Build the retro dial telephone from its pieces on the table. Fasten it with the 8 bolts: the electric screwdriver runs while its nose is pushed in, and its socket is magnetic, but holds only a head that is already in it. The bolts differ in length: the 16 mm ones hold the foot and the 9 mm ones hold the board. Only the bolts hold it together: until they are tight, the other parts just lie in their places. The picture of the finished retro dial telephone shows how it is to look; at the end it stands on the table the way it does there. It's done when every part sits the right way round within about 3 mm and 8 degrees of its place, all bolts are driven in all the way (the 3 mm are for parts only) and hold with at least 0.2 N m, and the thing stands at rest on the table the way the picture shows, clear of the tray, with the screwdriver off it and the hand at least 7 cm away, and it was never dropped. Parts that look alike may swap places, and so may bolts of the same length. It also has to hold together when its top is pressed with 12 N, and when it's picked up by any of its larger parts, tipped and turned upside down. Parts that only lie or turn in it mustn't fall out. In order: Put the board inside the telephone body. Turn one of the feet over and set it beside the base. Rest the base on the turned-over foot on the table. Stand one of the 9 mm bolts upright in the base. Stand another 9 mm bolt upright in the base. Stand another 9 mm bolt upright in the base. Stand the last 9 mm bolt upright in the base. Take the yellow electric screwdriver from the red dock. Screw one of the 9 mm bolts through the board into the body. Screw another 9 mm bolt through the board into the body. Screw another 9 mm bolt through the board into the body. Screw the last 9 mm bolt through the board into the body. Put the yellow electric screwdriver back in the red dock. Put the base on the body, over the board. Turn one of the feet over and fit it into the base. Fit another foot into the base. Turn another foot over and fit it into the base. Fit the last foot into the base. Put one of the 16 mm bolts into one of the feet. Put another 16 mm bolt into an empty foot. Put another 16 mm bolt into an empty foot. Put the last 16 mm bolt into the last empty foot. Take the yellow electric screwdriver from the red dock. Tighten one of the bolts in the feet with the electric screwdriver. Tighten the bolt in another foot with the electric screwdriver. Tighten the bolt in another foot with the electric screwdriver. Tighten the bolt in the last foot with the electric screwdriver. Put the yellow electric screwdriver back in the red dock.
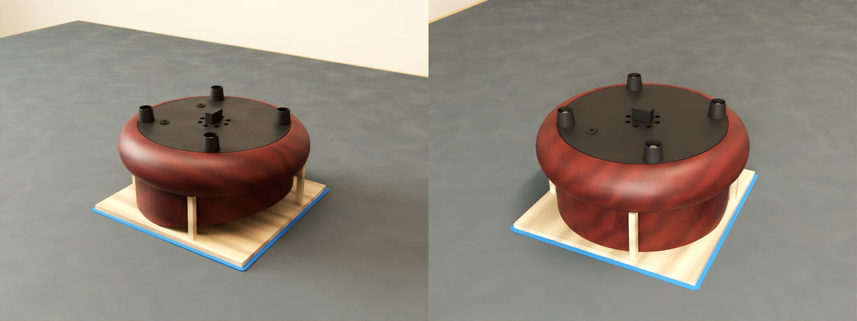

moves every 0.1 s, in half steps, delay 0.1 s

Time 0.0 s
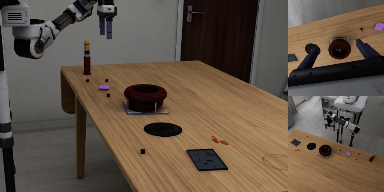C517 R464565670501600500467500595110e428542746

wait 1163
R500492500
R500476500e500476500
R500460500e500458500
R500448500e500444503
R500444500e502440501
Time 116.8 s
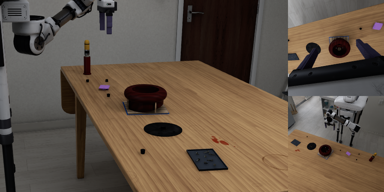C517 R464557670501600500468500595110e428534746

R500440500e503438503
R500442500e505440504
R500450500e506444505
R500462500e505456507
R500478500e506472508
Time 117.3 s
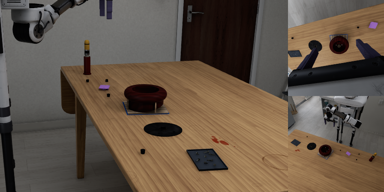C517 R464543670501600500467500595110e427520745

hold
hold
hold
R500498500
hold
hold
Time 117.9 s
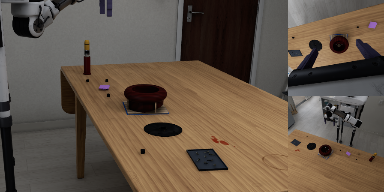C517 R464542670501600500467500595110e428519746

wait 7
R500504503
R498512511500502500500e485500511
R498524524500504500490
R496538541500504500500e457512532
R497556556500506500481e439516540
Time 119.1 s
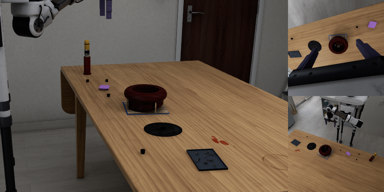C517 R463547675501600500470500595110e423521750

R495570567500508500500e428526546
R493576573500510500476e424532545
R493578576500508500500e422530541
R493578573500508500497e420524534
R491578574500510500500
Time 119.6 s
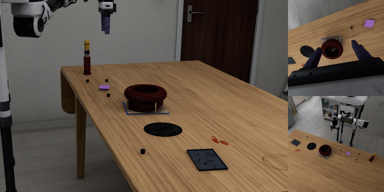C517 R461567694500600500477500597083e403528761

R493580576500510500500
R494580577500510500500e439562524
R494578574501508498500
R494576574501508498500
R495574573500510500500
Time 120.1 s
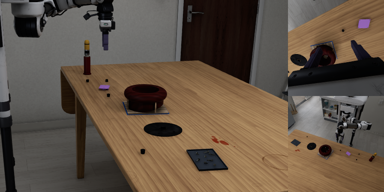C517 R459589714501600500486500599083e386544767

R497576574502510501500
R494576574503508500500
R494576574501508498500
R493576576501510498500
R491578577500510500500
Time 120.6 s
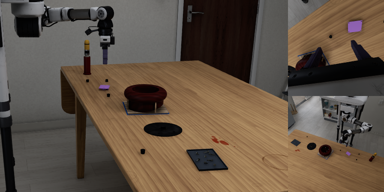C517 R457609734501600500495500600083e373557767

R491576577500508500500
R493574576501508498500
R495570567501508498500
R497566553502506501500
R498556536502504501500
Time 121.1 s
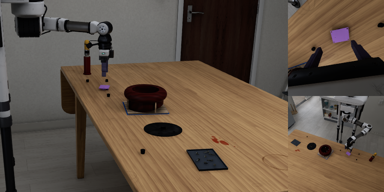C517 R455629753500600500502500600083e366566765

R501542517
R502526507
R502512501
hold
hold
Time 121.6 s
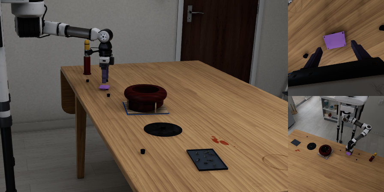C517 R456635755500600500503500600083e366568765

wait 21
R500504500
R500512497
R500522497e498518496
R503532497
R503538497500502500500
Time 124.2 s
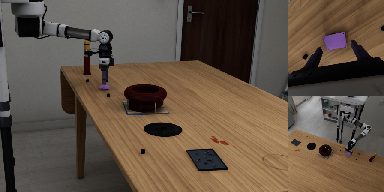C517 R456638755500600500503500600083e367571764

R501534498
R500522500
R498510499
R500504500
hold
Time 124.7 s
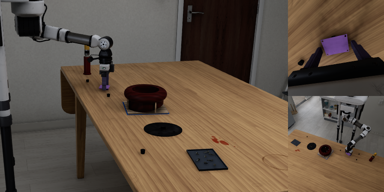C517 R456645754500600501504499600083e367573764

R500500500500500500479
hold
hold
hold
hold
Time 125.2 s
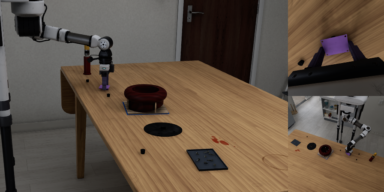C517 R456645754500600501504499600067e367573764

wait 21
R500498500
R500490500
R501478498
R508460488500498500500
R517444475e516482506
R528434455500496500500
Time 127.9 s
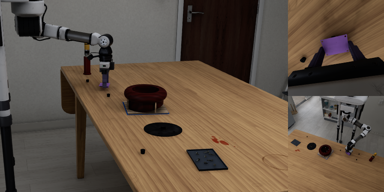C517 R457639753500600501503499600067e369570765

R538432440500496500500
R546434431500494500500
R549440428500494500500
R551452423500494500500
R555462415498494499500e588492496
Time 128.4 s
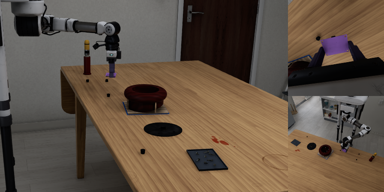C517 R468621736501600501498499600067e386563767

R556476411497494500500
R556486411499494502500
R560492412500492500500
R560500409500492500500
R559504411498494499500e594508465
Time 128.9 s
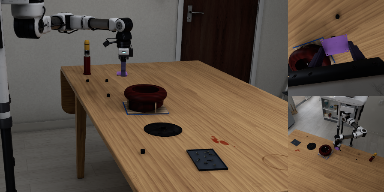C517 R484617713500600500492500600067e412562762

R556504414498494499500
R556500414500492497500
R557494412501492498500
R554496420500494500500
R549502434500496500500e563506451
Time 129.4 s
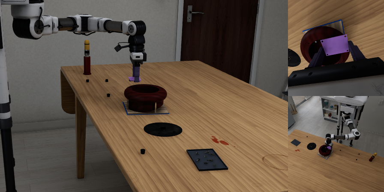C517 R499616689500600501485499599067e436561750

R532510459
R514518481498498499500
R504516495
hold
hold
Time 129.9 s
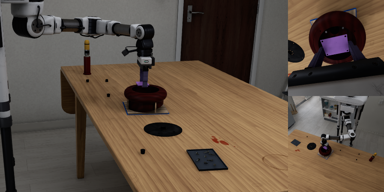C517 R505619682501600500483500599067e441564745

hold
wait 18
R500506500
R497516500
R496528502
R496536502
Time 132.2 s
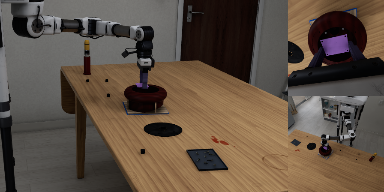C517 R505623682501600500483500599067e440565745

R493538502
R492534501
R493526499
R494518500
hold
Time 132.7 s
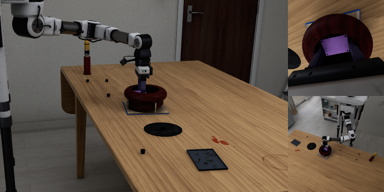C517 R503631682501600500483500599067e439569746

R500502500
R500500500
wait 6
R501500498
hold
hold
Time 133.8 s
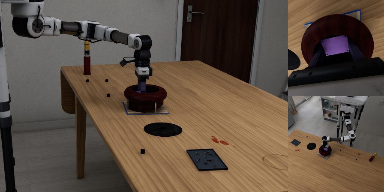C517 R503631682501600500483500599067e439569746

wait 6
R500502500
R500504500
R500508500
R500510500
R500510500
R500510500
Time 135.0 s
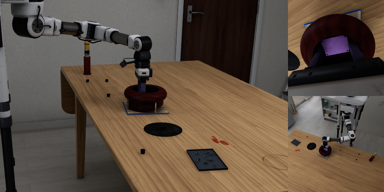C517 R503633682501600500483500599067e439570746

R498508499
R498508499
R500506500
hold
R500500500
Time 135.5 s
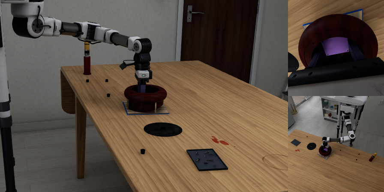C517 R503634682501600500484500599067e439571746

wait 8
R500500500500500500514
R500500500500502500504
hold
hold
hold
hold
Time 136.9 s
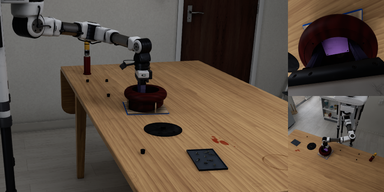C517 R503634682501600500484500599072e439571746

hold
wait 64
R500492500
R500480500
R500460500
R500442500
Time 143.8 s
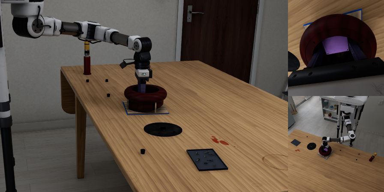C517 R503631682501600500484500599071e439568746

R500432500
R500434500
R500450500
R500468500
R500486500
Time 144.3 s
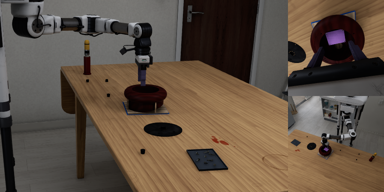C517 R503616682501600500484500599071e440561746

hold
hold
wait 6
B500499500
B501495500
B502490500
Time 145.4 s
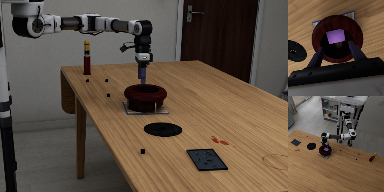C517 R503615681501600500484500599071e440560746

R501500498 B503484500
B503479500
B504474500
B505470500
B506467501
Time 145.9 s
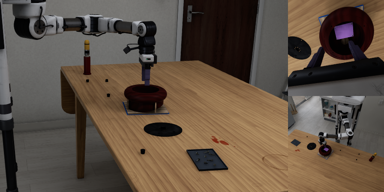C517 R509615671501600500484500599071e446560735

B506464501
B506461500
B507459500
B507458500
B508457501
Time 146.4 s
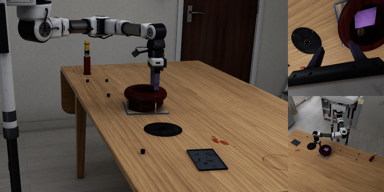C517 R519615652501600500484500599071e456560717

B508456501
B507456500
B507458500
B507460500
B506462501
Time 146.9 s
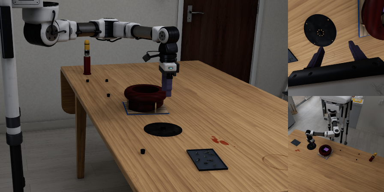C517 R530615632501600500484500599071e467560697

B506465500
B505468500
B505472500
B504477500
B503482500
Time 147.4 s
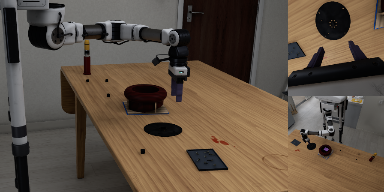C517 R538615618501600500484500599071e474560682

B502486500
B501491501
hold
hold
hold
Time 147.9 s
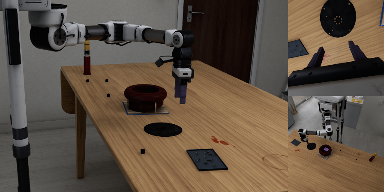C517 R540615615501600500484500599071e476560679

hold
hold
hold
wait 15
R498500499500500500495
R495504493500500503500
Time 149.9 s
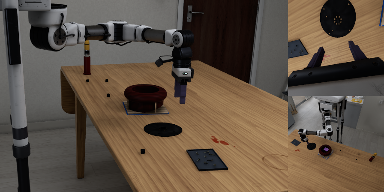C517 R540615615501600500484500599071e476560679

R490508484499500507481
R482514472498500511500
R473520458498500517464
R460524442498500524500
R452528430495500530485
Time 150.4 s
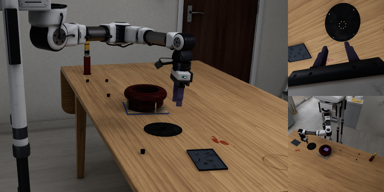C517 R535618607490600499484500599034e481563674

R448532423494500532500
R447534417495500533500
R448532416496500536500
R450532414494500534500
R448532416494500534500
